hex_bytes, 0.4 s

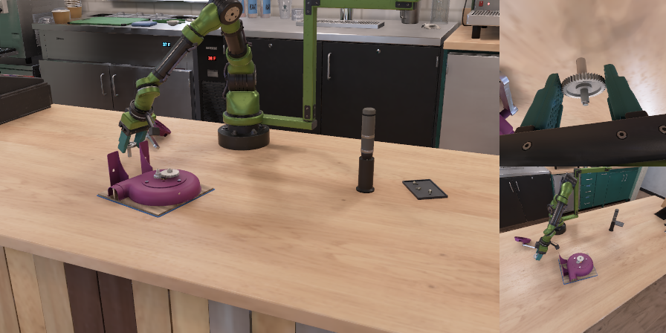R -377 564 1693, -37 87 32, -65 0 -76, 49. Camera 614, -1 36 93, 100 2 0

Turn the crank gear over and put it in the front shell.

7CC85173D81AA4C7F1832
